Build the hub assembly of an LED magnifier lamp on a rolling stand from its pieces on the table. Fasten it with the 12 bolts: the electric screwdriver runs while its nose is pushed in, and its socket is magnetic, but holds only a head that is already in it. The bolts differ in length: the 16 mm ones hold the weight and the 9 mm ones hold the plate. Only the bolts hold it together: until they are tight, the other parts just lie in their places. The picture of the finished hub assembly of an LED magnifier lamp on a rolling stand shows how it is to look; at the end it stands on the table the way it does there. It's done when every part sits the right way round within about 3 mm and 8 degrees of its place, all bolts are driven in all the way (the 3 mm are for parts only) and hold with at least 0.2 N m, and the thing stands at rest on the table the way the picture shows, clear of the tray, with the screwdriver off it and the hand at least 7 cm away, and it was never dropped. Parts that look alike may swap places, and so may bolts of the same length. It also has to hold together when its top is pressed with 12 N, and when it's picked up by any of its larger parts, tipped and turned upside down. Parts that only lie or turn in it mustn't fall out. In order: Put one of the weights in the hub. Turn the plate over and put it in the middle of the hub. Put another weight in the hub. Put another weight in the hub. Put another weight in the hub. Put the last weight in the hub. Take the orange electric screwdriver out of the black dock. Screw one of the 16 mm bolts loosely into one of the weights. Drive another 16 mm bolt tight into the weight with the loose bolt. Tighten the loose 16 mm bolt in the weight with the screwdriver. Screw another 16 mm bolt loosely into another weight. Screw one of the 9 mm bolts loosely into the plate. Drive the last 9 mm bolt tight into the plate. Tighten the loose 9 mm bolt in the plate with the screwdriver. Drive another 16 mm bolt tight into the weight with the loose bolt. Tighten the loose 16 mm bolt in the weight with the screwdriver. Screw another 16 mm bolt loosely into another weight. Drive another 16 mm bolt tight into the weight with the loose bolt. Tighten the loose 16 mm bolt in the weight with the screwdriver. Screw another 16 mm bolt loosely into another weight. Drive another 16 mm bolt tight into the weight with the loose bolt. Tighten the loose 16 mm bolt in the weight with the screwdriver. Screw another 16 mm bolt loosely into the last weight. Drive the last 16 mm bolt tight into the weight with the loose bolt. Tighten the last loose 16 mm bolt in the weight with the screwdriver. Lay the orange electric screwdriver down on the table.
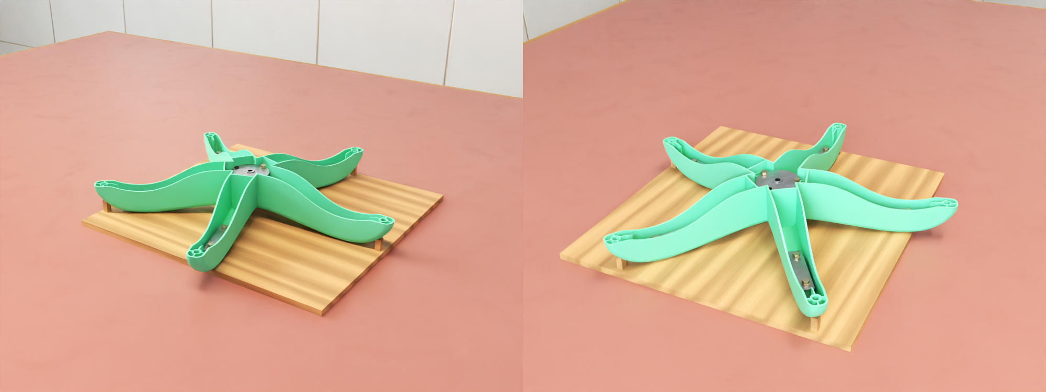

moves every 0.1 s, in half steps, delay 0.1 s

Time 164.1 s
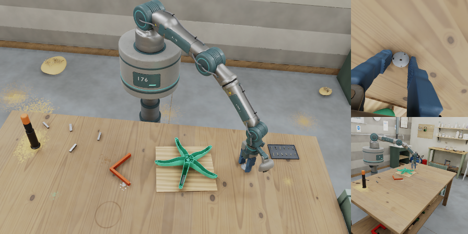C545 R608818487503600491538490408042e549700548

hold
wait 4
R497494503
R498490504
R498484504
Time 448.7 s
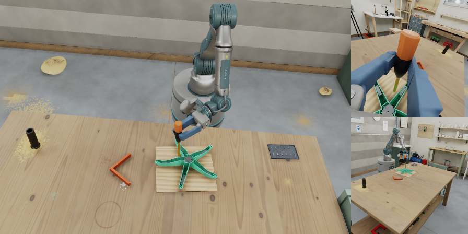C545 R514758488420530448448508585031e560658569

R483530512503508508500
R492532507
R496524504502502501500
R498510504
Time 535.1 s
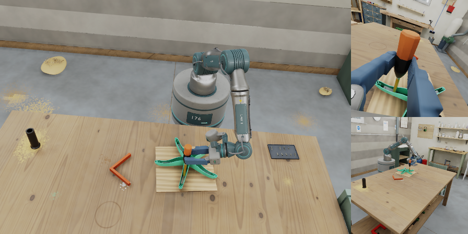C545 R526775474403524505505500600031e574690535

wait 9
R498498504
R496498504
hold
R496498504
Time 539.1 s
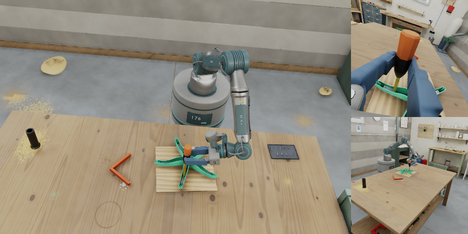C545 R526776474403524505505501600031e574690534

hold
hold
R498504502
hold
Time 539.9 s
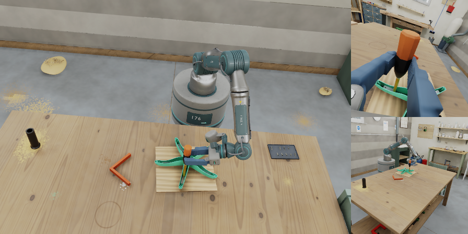C545 R526776474403524505505501600031e574691534

hold
R498504502
hold
hold
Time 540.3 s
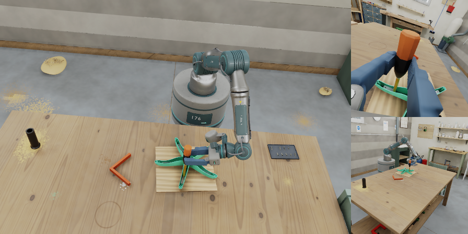C545 R526776474403524505505501600031e574691534

hold
hold
hold
hold
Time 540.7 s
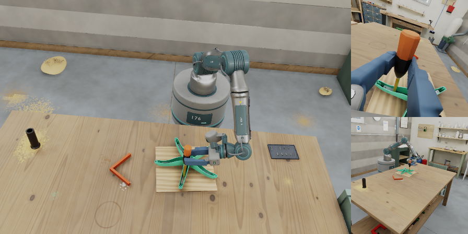C545 R526777474403524505505501600031e574691534

hold
hold
hold
hold
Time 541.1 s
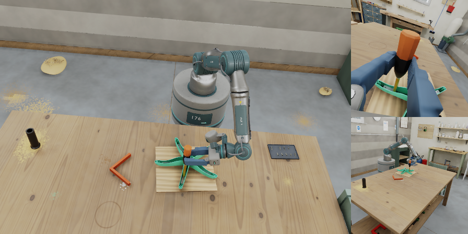C545 R526777474403524505505501600031e574691534

hold
hold
hold
R498502502
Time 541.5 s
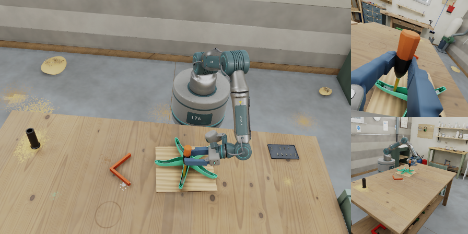C545 R526777474403524505505501600031e574691534

hold
hold
hold
R498500502
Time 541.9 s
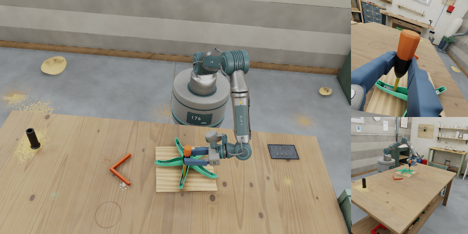C545 R526777474403524505505501600031e574691534

R498498500502500500500
R496498492510500497500
R493498480518500495500
R489498470526500491500
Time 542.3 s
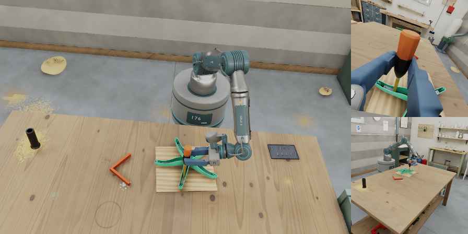C545 R526776474403524505505498600031e574691534

R489500466532500491500
R489502467531498491500
R493504470530498493500
R493504476524498493500
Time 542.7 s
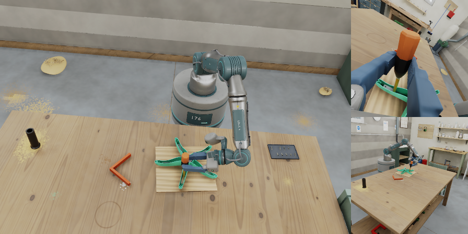C545 R524776466405528512506478597031e572696530

R493504481521498494500
R495500490512498496500
R497496497
R498488499503500499500
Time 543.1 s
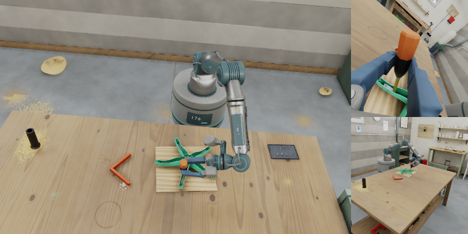C545 R523777462405529515504465594031e571700527

R497478497
R498470495
R498470495
R499480497
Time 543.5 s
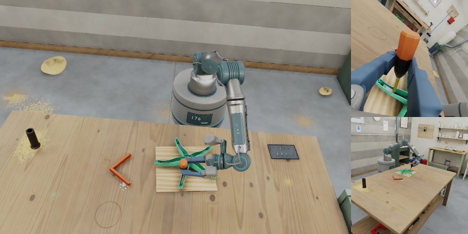C545 R523775461406530515504463593031e570699528

hold
hold
hold
hold
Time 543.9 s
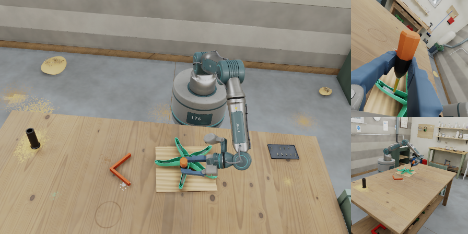C545 R522772460406530515504463593031e570699528

R498496504
hold
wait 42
R501492503
R509482504501498498500
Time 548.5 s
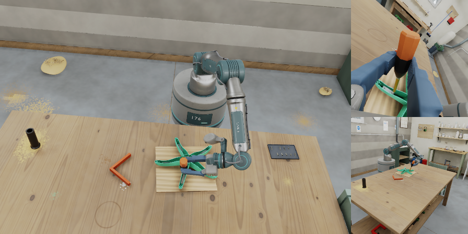C545 R522772460406530515504463593031e570699528

R524472505502498494500
R539468510507496490500
R555470513510492487500
R574476515512488483500
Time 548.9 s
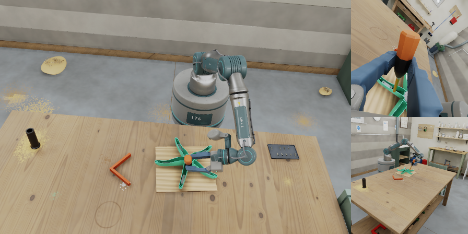C545 R528767461407534514499460592031e572695531

R585484516513488482500
R591492515515486480500
R593500514516486479500
R596502515517484480500
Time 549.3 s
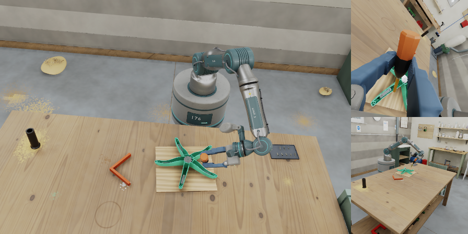C545 R546765464411544509485452586031e578689537

R597504515516484479500
R601506516516482480500
R600508516515482479500
R597512516515482481500
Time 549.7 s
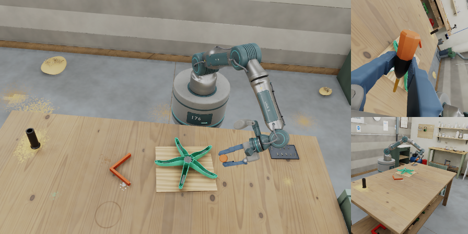C545 R564767467416554505469446578031e586687541

R596514514516482482500
R598518511516482482500
R598520511515482481500
R599522513513482482500
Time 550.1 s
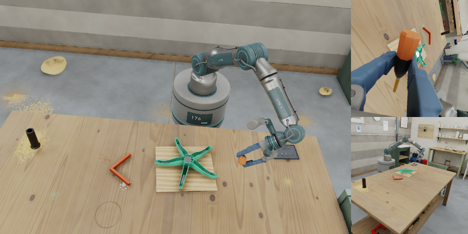C545 R588771469424565501451442565031e594687544

R598526513514480482500
R598528514514480483500
R595530514512482483500
R595530515513482483500
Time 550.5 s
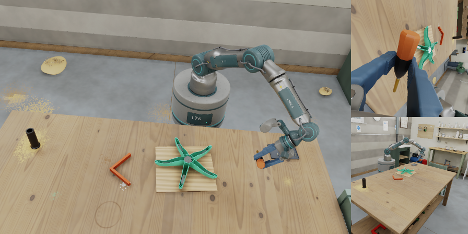C545 R606776472432573499437442553031e601691546

R596528516510482483500
R595528518511480484500
R595530518510480482500
R595532516511482483500
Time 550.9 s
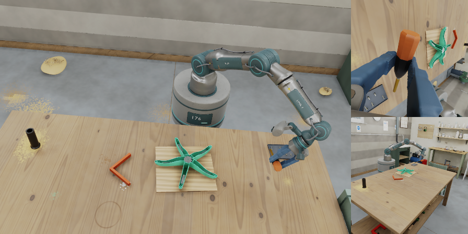C545 R629783475442581496424447537031e609697547

R596532517510482484500
R595534520509480485500
R592536522508482484500
R584536520507484485500
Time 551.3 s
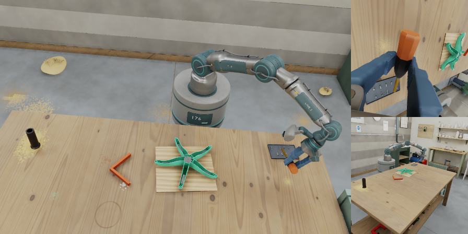C545 R649791479451587495414453522031e617705548

R573534516506486485500
R558532514505488488500
R542530512504490491500
R527530508502494493500
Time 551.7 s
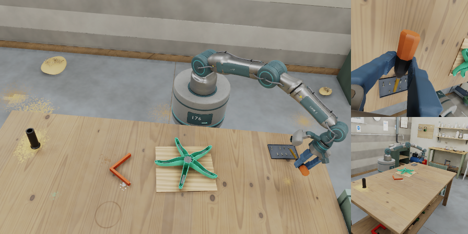C545 R662798482459591495409459512031e623713549

R514524507
R503512505
hold
hold
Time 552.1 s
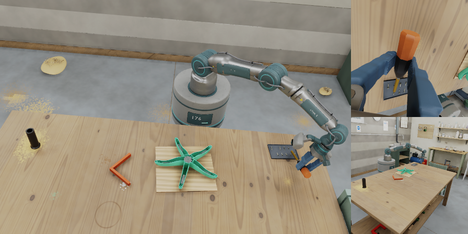C545 R667804483461592495408462509031e625717549

hold
R498496500500498500500
hold
hold
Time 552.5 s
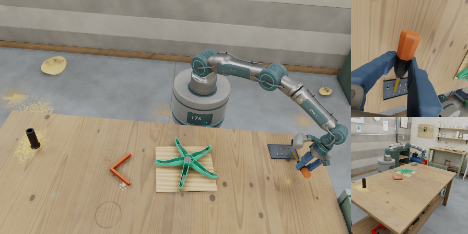C545 R667804483461592495408462508031e625717549

hold
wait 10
R497494505
R495498515
R494500524
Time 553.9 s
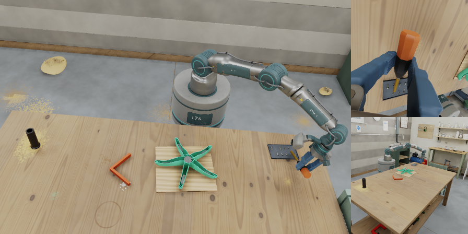C545 R666804483461592495408462508031e625717549

R496502529
R497502525
R498506521
R499506516
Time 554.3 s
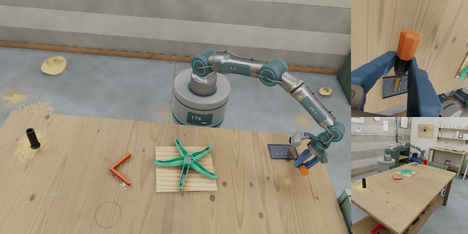C545 R666805487461592495408462508031e625712551

R500502512
R500498508
R499498506
R499498506
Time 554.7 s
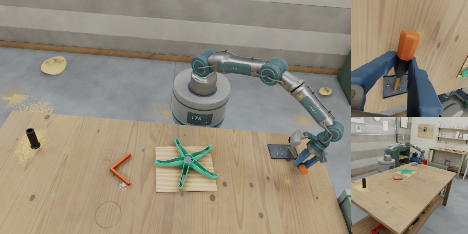C545 R666807490461592495408462508031e625712552

R500496508
R498496509
R498496509
R498496511
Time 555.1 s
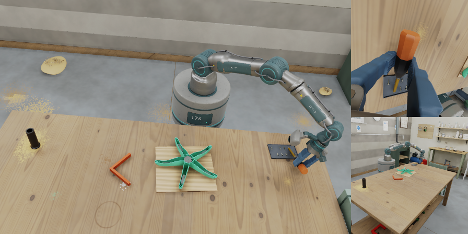C545 R666807491461592495408462508031e625711553

R498496513
R496496513
R496496511
R498496509
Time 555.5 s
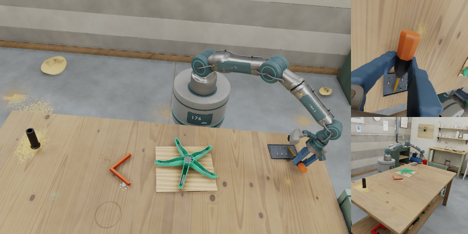C545 R666807493461592495408462508031e625709553

R498494509
R498494509
R498494509
R499496506
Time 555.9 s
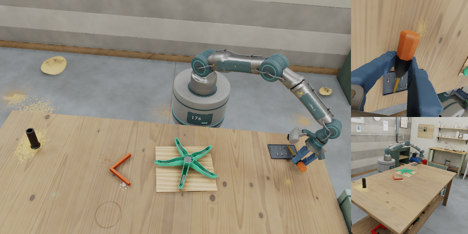C545 R666807494461592495408462508031e625708554

R499496504
hold
R498494500
R500492498
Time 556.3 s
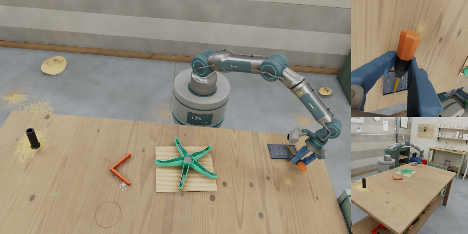C545 R666807494461592495408462508031e625708555

R497488496
R497484496
R497478496
R497476496
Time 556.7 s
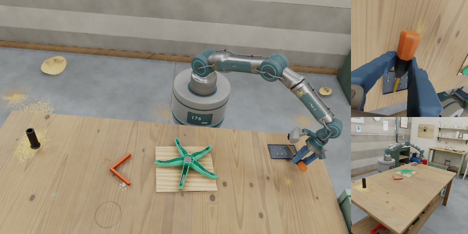C545 R666805493461592495408462508031e625708554

R498482498
hold
hold
hold
hold
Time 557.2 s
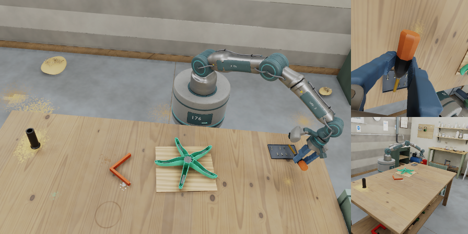C545 R666803493461592495408462508031e624707554

R498494502
hold
hold
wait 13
R492490502500502500500
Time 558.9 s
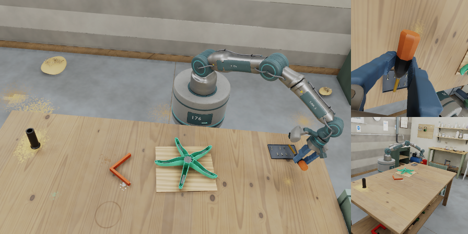C545 R666803493461592495408462508031e624707554

R478476500498506502500
R458466496495510505500
R439462491490514510500
R419466488489518515500
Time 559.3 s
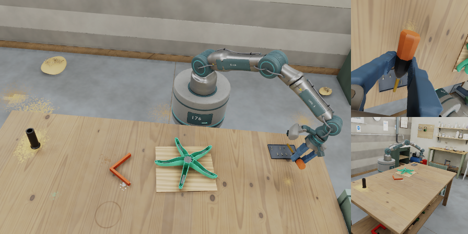C545 R660799492459591495410460514031e622703554

R407464486488522518500
R400464487485524519500
R397462493483522519500
R398462495482522518500
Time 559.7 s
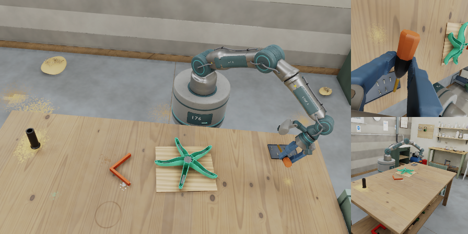C545 R641793489447585493419451532031e616696554

R396462495482522517500
R397462497482522518500
R399460500480522518500
R401458500478520518500
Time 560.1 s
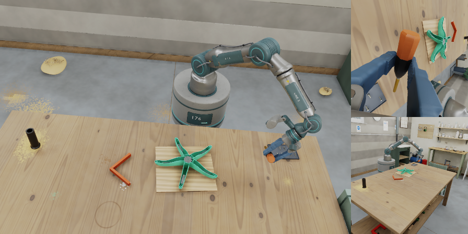C545 R620786488436576492431448550031e609688555

R399458500478520517500
R397458501477520519500
R397460501476520518500
R398460502476518518500
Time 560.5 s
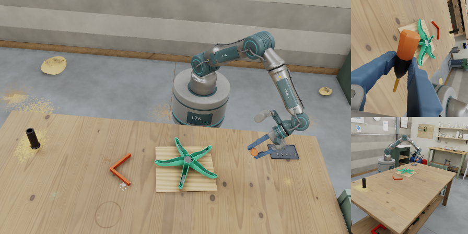C545 R600778487426566490446450567031e601681556

R398460503475518517500
R399460505473516518500
R401462505472516517500
R400466507471516517500
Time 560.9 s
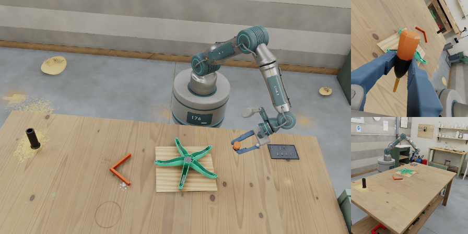C545 R581772487419557488458457580031e593675557

R400468505470516517500
R399468504471514518500
R397470504471514517500
R399476507472514515500
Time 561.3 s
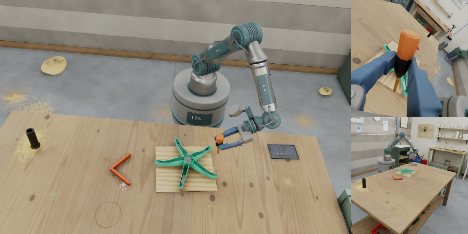C545 R558765488410542487473473592031e586671557

R401478509472512514500
R408480507473510514500
R420482506476510512500
R433490504480508510500
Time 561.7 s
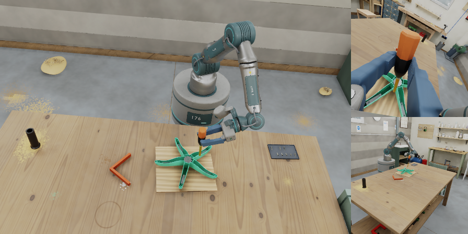C545 R539761489406531487483490598031e578669556

R447500504483506508500
R462512504488504506500
R477522502493504505500
R488520502
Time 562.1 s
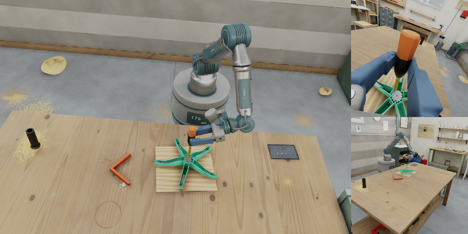C545 R529763489404525488487499599031e574671554

R496510501
hold
hold
hold
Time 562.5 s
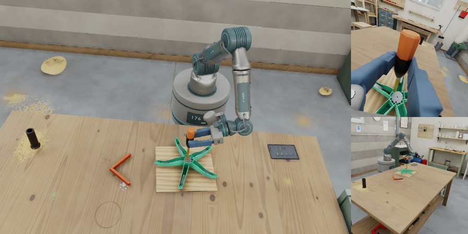C545 R528765489404524488488500599031e574673551

hold
hold
R500498502498500500500
hold
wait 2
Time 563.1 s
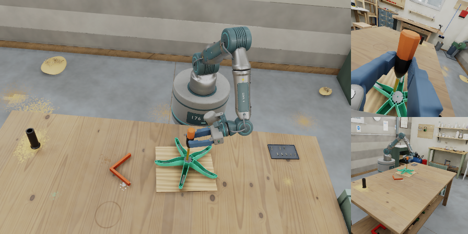C545 R528765489404524488488500599031e574673551

hold
hold
hold
hold
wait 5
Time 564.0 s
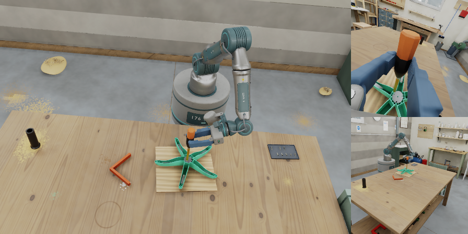C545 R528765489404524488488500599031e574673551

hold
hold
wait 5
R500496504
R501498506
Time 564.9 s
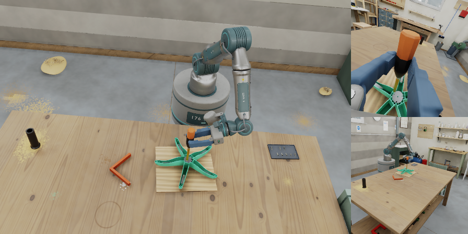C545 R528765489404524488488500599031e574673551

R503500506
R502502504
R500504502
R498504502
